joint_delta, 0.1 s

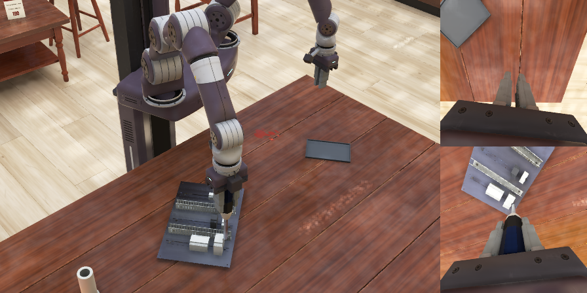R joints 37 29 19 86 0 46 -8, 410 -457 193, 0 0 -100, 50 87 0, 33. L joints 10 26 16 110 1 28 49, 413 252 152, 0 0 -100, -87 50 -1, 13. Torso joints 700. Base. Camera 860 -1362 1218, -35 68 -64, 89 46 1

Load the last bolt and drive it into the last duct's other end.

R500499501502500498500468 B500500500
